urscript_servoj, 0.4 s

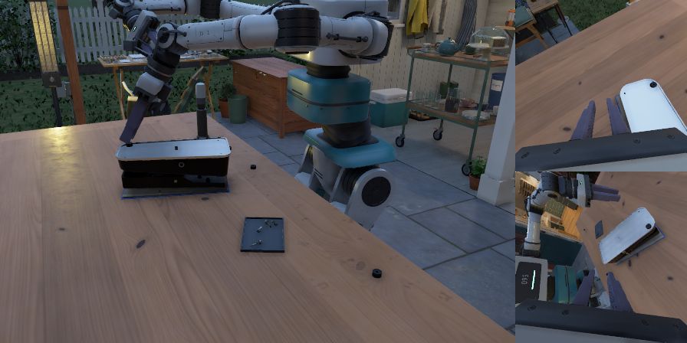R joints 105 36 -110 51 -23 103 156, 500 -183 1079, -40 68 -62, 49 -41 -77, 30. L joints 99 34 -102 86 79 -60 39, 641 146 961, 47 -14 -87, -30 -95 -2, 28. Torso joints 356. Base. Camera 651 1203 1282, -28 -88 -38, -95 31 0
servoj([1.8239, 0.6200, -1.9141, 0.8850, -0.4098, 1.7991, 2.7222]) # right
rq_move(195) # right
servoj([1.7237, 0.6002, -1.7780, 1.5076, 1.3739, -1.0487, 0.6792]) # left
rq_move(200) # left
set_torso([0.356])
set_base([0.000, 0.000, 0.0000])

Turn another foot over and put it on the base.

servoj([1.7963, 0.5328, -1.9031, 0.7858, -0.4087, 1.8363, 2.6914]) # right
servoj([1.7234, 0.6477, -1.7787, 1.5331, 1.3627, -1.0620, 0.6913]) # left
set_base([-0.028, -0.001, 0.0662])
